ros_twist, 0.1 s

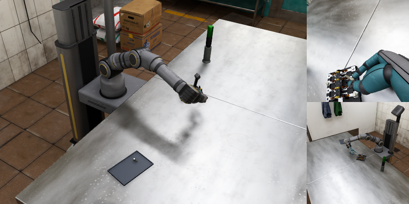R 533 30 72, -62 71 -32, 71 36 -60, 0, tips 12 31 104, 13 49 105, 6 37 60. Base. Camera 994 -1116 949, -41 68 -61, 85 53 1

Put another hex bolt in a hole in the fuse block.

twist: {linear: {x: 0.002, y: 0.005, z: -0.002}, angular: {x: 0.04, y: 0.52, z: -0.49}}
gripper: {position: 0.000}
thumb: {thumb_x: 0.000, thumb_y: 0.000, thumb_z: 0.000}
index: {index_x: 0.000, index_y: 0.000, index_z: 0.000}
middle: {middle_x: 0.000, middle_y: 0.000, middle_z: 0.000}
cmd_vel: {linear: {x: 0.000, y: 0.000}, angular: {z: 0.00}}
